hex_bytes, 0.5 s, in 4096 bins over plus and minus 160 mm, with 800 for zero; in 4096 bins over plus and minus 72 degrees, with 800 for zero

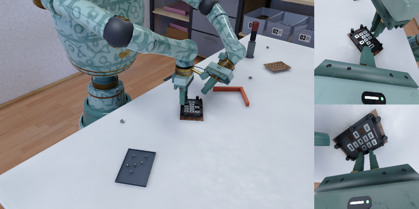R 105 641 992, 1 100 -4, -38 -3 -93, 16. L 195 621 1034, -64 58 -50, -62 0 79, 0. Base. Camera 1446, 0 55 83, 100 0 0

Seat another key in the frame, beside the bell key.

7EC80182E8247CE797DA7800800800800800800FFF800800800
